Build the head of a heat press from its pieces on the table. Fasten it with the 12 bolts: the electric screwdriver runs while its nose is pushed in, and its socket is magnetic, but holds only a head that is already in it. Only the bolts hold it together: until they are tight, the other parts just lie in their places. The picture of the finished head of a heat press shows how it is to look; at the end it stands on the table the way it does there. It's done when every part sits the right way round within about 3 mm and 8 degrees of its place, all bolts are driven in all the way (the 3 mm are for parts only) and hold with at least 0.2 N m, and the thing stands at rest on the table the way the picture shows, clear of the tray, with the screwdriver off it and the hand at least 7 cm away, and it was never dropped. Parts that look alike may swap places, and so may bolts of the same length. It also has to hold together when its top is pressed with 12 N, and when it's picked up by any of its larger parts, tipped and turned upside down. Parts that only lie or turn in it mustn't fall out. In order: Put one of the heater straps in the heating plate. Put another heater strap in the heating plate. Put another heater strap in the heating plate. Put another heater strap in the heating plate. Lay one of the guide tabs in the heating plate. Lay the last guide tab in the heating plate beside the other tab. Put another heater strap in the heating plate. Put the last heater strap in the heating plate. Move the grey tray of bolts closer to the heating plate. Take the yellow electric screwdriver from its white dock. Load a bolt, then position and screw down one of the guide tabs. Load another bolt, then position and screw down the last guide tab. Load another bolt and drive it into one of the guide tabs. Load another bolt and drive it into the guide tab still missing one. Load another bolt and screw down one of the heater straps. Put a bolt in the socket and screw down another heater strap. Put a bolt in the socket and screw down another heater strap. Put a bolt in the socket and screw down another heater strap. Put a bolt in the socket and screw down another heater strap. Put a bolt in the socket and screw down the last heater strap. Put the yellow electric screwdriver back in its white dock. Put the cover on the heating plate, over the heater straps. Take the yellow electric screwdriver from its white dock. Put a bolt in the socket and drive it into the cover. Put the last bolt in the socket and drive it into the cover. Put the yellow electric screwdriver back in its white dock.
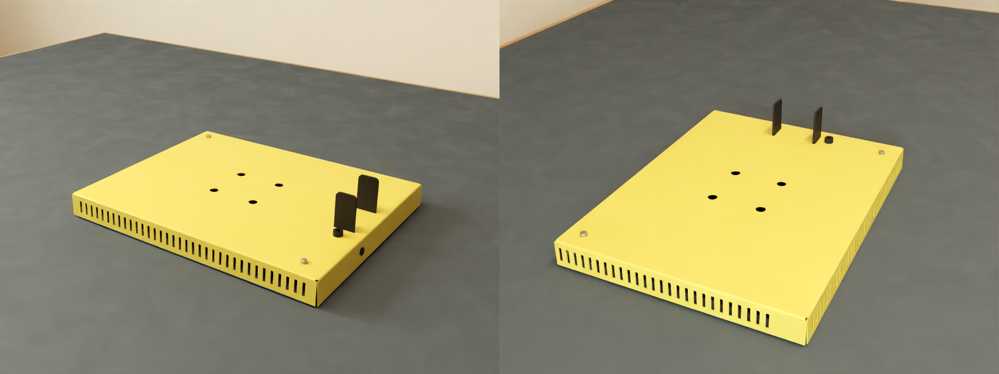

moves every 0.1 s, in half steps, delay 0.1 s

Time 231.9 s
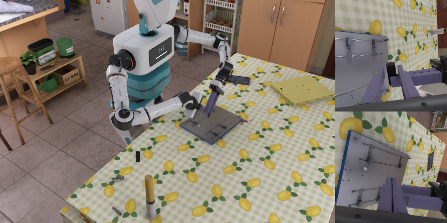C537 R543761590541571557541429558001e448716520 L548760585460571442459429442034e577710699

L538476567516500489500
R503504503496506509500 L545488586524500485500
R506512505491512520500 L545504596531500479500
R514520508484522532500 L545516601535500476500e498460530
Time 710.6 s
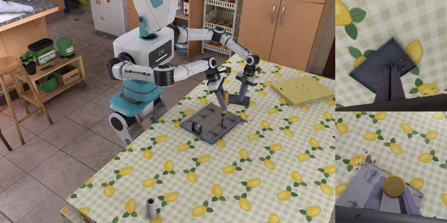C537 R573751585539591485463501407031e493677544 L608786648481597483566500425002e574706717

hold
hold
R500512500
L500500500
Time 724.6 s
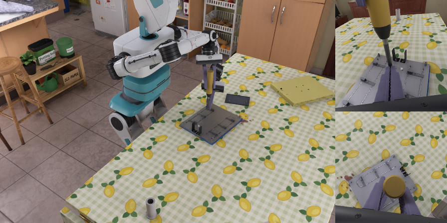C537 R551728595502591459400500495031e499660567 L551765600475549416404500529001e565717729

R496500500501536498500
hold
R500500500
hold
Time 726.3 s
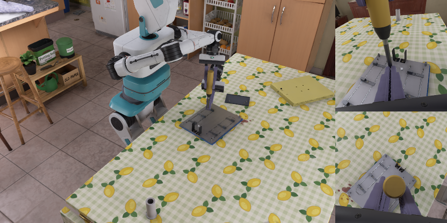C537 R551728595493591460401500517031e501662571 L551765600475549416404500529002e565717729

hold
L500498500
hold
hold
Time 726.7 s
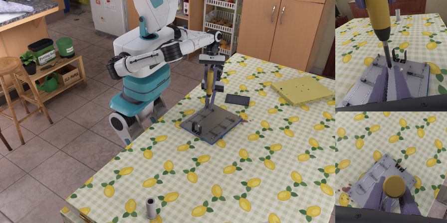C537 R551728595494591460401500517031e501662571 L551765599475549416404500529016e565717729

L500504504
L502514514
L511522529502498501500
L529524548508492501500
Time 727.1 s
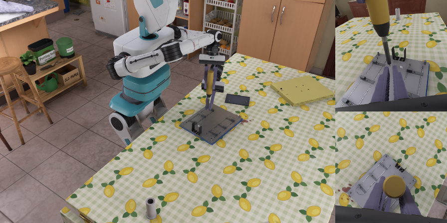C537 R551728595494591460401501517031e501662571 L551767602475549417404500529009e564717730

R500498500500496500500 L544524563517486501500
R501502494504486502500 L556520571526480501500
R505504485507472503500e485494469 L565516575530476502500
R506508476511456505500 L570512575530472502500
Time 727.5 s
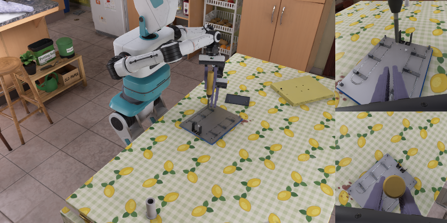C537 R551729594496592461400500509031e501662569 L562771616485561422401496516009e561711738

R508510473512446503500 L571510577530472500505
R510512472512440503500 L569508577529472500500
R509512471510438502500 L570508575529470500500
R509512469506438501500 L568508578528468497500
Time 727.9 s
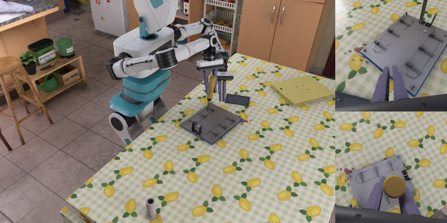C537 R553732588509595470406499467031e495662557 L577773632500576435400494493009e557703744

R509512469505438498500 L564508579526470496503
R510510472503436497500 L550522564519476497500
R513510471500436496500 L535538544514482498500
R511510470499438493500 L516544523
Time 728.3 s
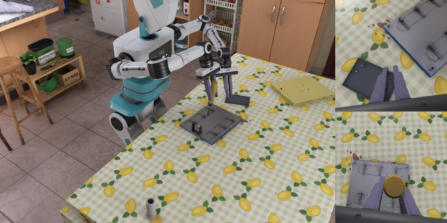C537 R555734582523595481432502427031e487666543 L590777647514586450404499473012e554699748

R509510471497438492500 L505536504503498499500
R509512471495438491500 L500520500
R510518474494444489500e455524458 L500506500
R508534477493456490500
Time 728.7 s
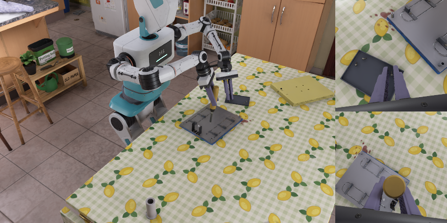C537 R558738575536593493473503404031e478672531 L592783649515587453405500470012e555701747

R507548484494470493500
R507546490497484497500
R502536495
R501516498
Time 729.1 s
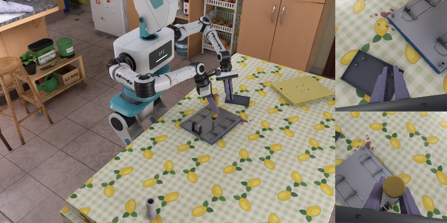C537 R559747572541591497492501400031e473679526 L592783649515587453405501470012e555701747

R500504500
hold
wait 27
R501496498 L500504500
R502496496 L498510499
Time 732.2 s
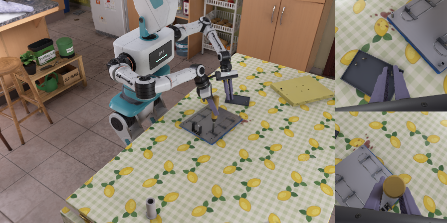C537 R559749572541591497492501400031e473680526 L592783649515587453404501470012e555701747

L498512499
R501500498 L500510500
R500502500
R498504499
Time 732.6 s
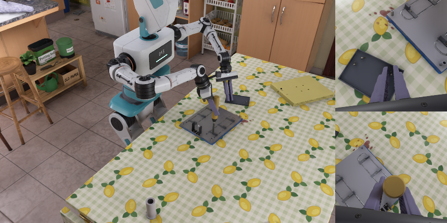C537 R560749571541591497492501400031e473680526 L591785648515587453404501470012e555702746

R498502499
hold
hold
hold
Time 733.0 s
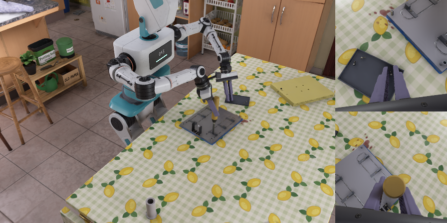C537 R559750571541591497492501400031e473681526 L591786648515587453404501470012e555702746

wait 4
R500502500
R500508500
R498508499
hold
hold
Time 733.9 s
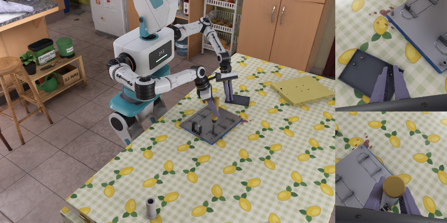C537 R559750571541591497492501400031e473681526 L591785648515587453404501470012e555702746

R500504500
hold
hold
hold
L500500500500498500488
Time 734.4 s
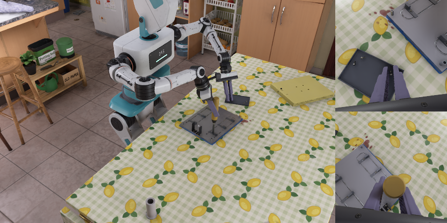C537 R559750571542591497492501400031e473681526 L591785648515587453404501470012e555702746

R501506498
R500510500
R502512501
R502514501
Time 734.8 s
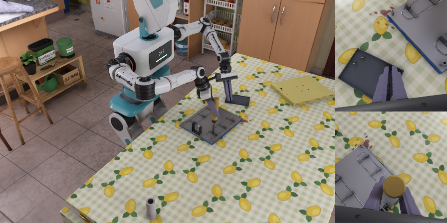C537 R559751571541591497492501400031e473681526 L591785648516587453405501469006e555702746

hold
R501512498501500498500
hold
hold
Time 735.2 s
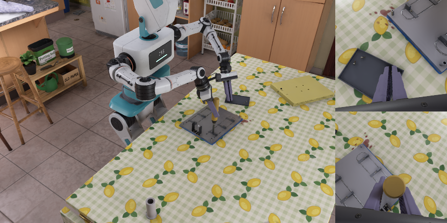C537 R559751571541591497492501400031e473682526 L591785649516587453405501470006e555702746

hold
L503496499
L504486500
L507484503
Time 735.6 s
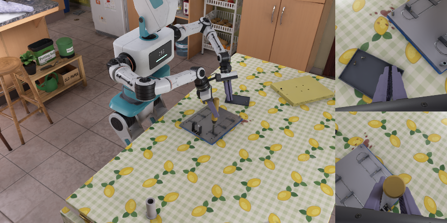C537 R559752571541591497492501400031e473682526 L592785648516587453405501470006e555702746

R503510499 L512494508
L512506508500498500500
L506512505
L502514501502500501514
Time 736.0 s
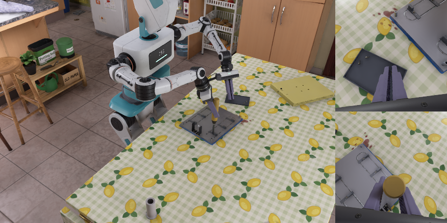C537 R560752571541591497492501400031e473682526 L594784650516587453405501469006e555701747

R501510498 L501508498500500500506
hold
hold
R503510499 L500500500
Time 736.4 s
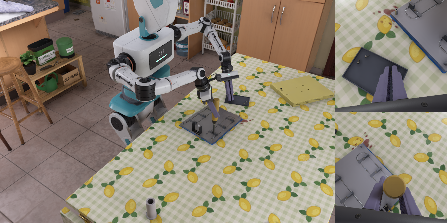C537 R559752571541591497492501400031e473682526 L594785650516587453405501469006e555702746

hold
hold
hold
hold
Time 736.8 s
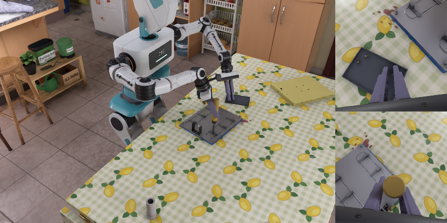C537 R560752571541591497492501400031e473682526 L594785650516587453405501469012e555702747

hold
R502510501
hold
R502510501
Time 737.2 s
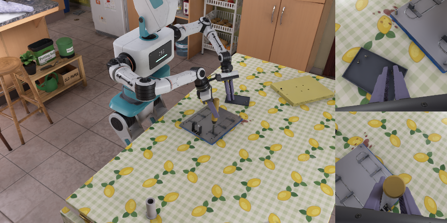C537 R560752571541591497492501400031e473682526 L593785650516587453405501469012e555702747

hold
R503510499
hold
R501510498
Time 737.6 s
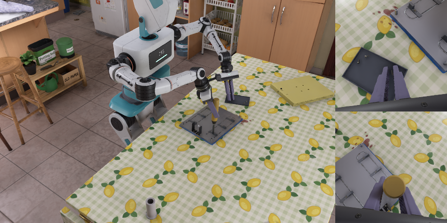C537 R560752571541591497492501400031e473682526 L593785650516587453405501469012e555702747

hold
hold
hold
hold
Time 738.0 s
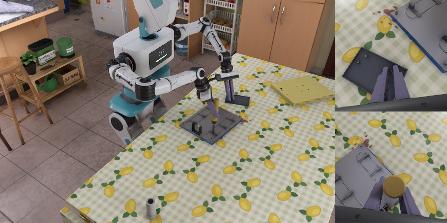C537 R559752571541591497492501400031e473682526 L594785650516587453405501469012e555702747

hold
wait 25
R502504501 L500494500502500501500
R500486500 L500478500504498502500
R497464507 L501466498507492503497e507490494
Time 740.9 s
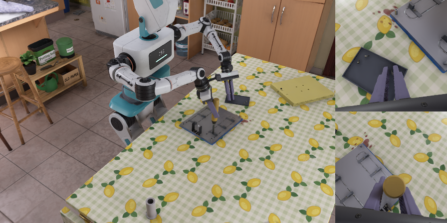C537 R559752571541591497492501400031e473682526 L593785650516587453405501469012e555702747

R489440519 L502464495516482509506
R483422534 L501474492522478510500
R474424550 L502498495518482508500
R468430558 L503518497511488505500
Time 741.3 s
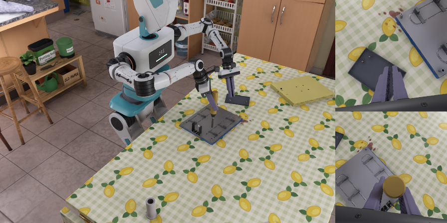C537 R557741575542591497492501400031e473676527 L594778649516592464409500458008e559702742

R467436555 L503530499506494501500
R472446549 L500528500
R477462536 L500516500500500500500
R483476523
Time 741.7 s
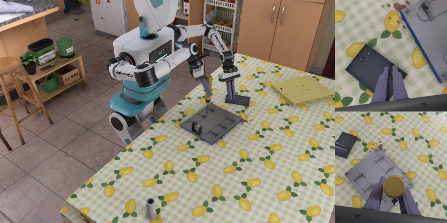C537 R551727587542591497492501400031e474667531 L594783648516594471412501453008e562705739

R491488509
Re497492503
hold
hold
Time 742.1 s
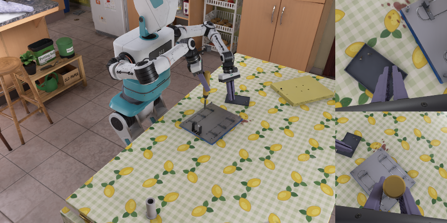C537 R548724590542591497492501400031e474665532 L594783648516594471412501453008e562706739

hold
hold
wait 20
L501506498
L501512498
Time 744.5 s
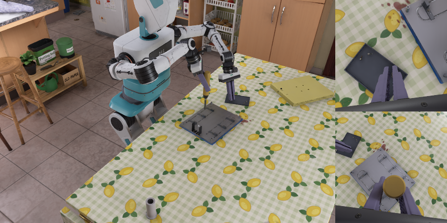C537 R549724590542591497492501400031e474664532 L594783648516594471412501453008e562706739

L498514499
L498512499
L500508500
hold
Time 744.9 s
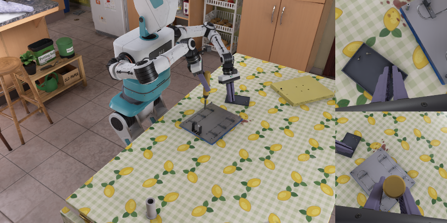C537 R549724590542591497492501400031e474664532 L594786648516594471412501453008e562707738

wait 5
L500502500500500500492
hold
hold
hold
hold
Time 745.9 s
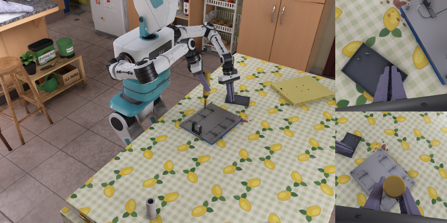C537 R548724590542591497492501400031e474664532 L594786648516594470412500453004e562707738

hold
hold
L500498500
L500494500
L499486497
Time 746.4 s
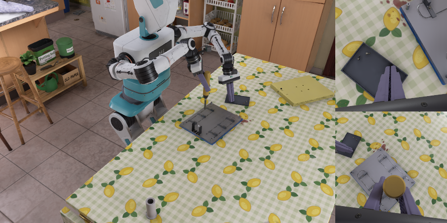C537 R549724590542591497492501400031e474664532 L594786648516594470412500453002e562707738

L499482497
L499486497
hold
hold
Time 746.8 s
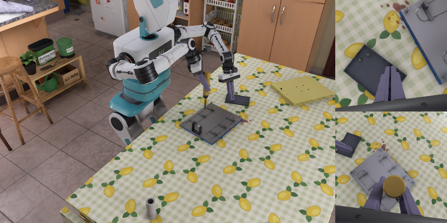C537 R549724590542591497492501400031e474664532 L594783647516594470412501453002e562706738

L500500500
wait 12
R503498503 L500494500
R510498513 L499478497499498502500
R517498525 L492464492495490506500
R520502533 L484466482488478517500
